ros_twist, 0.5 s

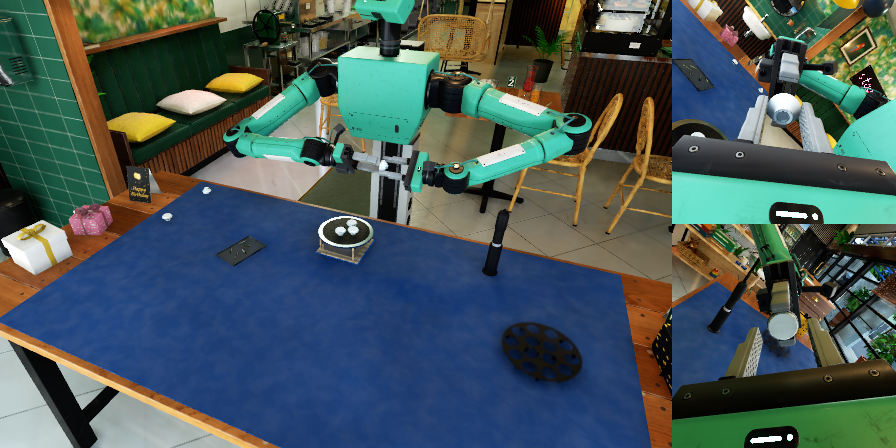R 464 103 350, 1 100 -2, 64 1 77, 52. L 464 135 350, 1 -100 -1, -76 -1 65, 36. Base. Camera 1598 478 915, -76 -34 -55, -40 91 0

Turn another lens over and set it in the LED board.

right_twist: {linear: {x: -0.002, y: 0.026, z: 0.001}, angular: {x: -0.02, y: -0.01, z: -0.02}}
right_gripper: {position: 0.052}
left_twist: {linear: {x: 0.000, y: 0.000, z: 0.000}, angular: {x: 0.00, y: 0.00, z: 0.00}}
left_gripper: {position: 0.026}
cmd_vel: {linear: {x: 0.000, y: 0.000}, angular: {z: 0.000}}
